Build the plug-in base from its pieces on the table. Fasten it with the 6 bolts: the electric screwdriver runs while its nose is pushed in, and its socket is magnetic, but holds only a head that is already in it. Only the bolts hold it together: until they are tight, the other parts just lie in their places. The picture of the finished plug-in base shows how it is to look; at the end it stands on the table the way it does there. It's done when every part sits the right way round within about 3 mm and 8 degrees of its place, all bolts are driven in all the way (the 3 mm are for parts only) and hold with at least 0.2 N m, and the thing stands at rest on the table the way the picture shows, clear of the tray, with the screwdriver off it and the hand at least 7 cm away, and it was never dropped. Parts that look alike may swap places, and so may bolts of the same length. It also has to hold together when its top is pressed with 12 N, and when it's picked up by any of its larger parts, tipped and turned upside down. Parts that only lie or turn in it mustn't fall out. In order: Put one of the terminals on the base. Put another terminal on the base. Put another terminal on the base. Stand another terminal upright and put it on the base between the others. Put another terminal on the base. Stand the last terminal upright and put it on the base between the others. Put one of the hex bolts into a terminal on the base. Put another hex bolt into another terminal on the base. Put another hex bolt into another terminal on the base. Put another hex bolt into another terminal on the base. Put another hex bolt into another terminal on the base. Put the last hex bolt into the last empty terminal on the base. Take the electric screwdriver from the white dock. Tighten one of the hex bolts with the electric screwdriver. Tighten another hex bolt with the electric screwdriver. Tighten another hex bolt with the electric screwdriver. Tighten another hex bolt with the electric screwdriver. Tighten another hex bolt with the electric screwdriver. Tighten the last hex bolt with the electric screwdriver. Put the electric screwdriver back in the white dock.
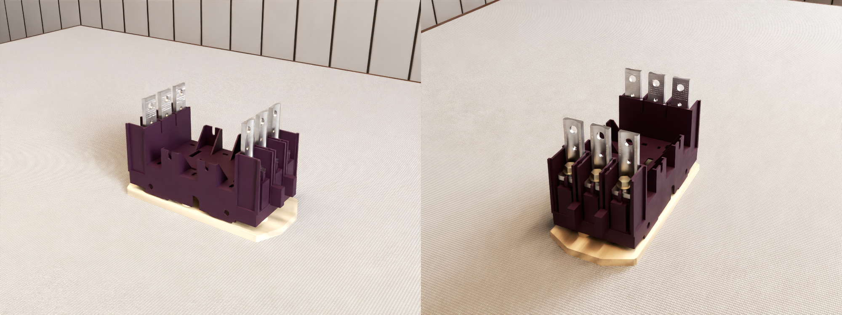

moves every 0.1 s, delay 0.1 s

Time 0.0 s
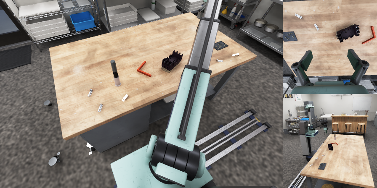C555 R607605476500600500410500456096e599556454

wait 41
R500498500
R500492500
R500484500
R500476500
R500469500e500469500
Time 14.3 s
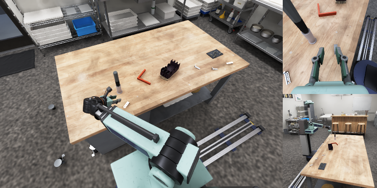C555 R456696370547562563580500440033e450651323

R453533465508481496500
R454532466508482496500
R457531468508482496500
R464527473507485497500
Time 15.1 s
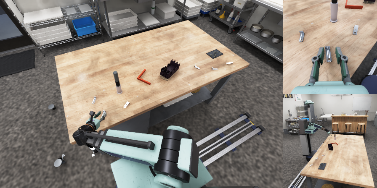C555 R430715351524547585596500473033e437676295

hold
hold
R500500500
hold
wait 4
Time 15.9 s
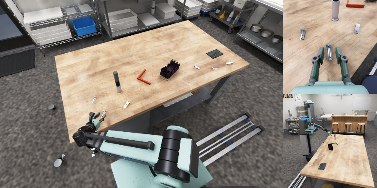C555 R430715350524547585596500473033e437677295

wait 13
R500501500500498500500
R500502499500495500500
R500504499500492500500
R500505498500491500500
R499507498500493500500
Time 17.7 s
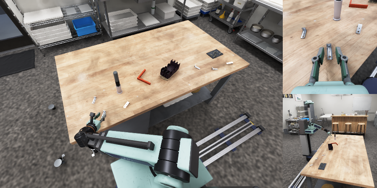C555 R430716350519547586598499479033e439677294

R499507499
R500508500500498501500
R500507500
R500506500
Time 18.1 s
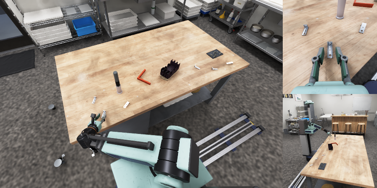C555 R430719350514547587599500484033e441679294

R500506500
R500506500
R500505500
R500504500
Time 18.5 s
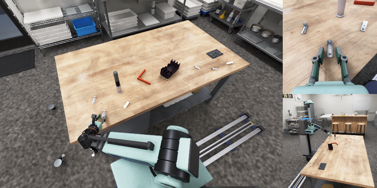C555 R430721350514547587599500484033e442681294

R500503500
R500503500
R500503500
R500504500
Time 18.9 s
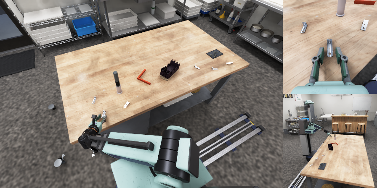C555 R430722350514547587599500485033e441682294

R500500500
hold
hold
R500500500500500500500
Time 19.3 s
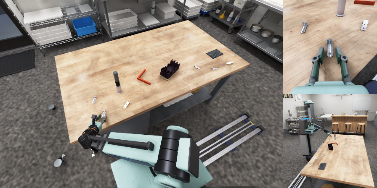C555 R430722350514547587599500485033e441682293

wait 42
R500500500500500500466
hold
hold
hold
hold
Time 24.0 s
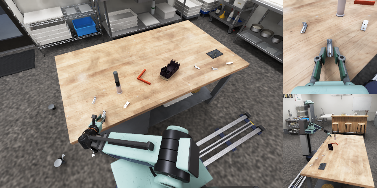C555 R430722350514546587599500484017e441682293

hold
hold
R499499500
R499497500
R501494503498500500500
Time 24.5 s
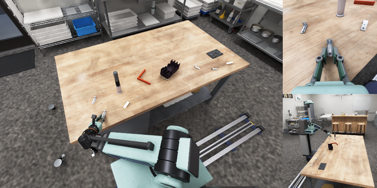C555 R429722350514547587599500485017e441682293

R504491506497501500500
R508488512494502501500
R511486518491504502500
R515485526488505503500
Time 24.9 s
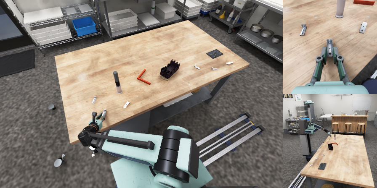C555 R432718353515552584598500482017e443676298

R518485532485506503500
R520485534484506504500
R520485534484506504500
R518487530486506504500
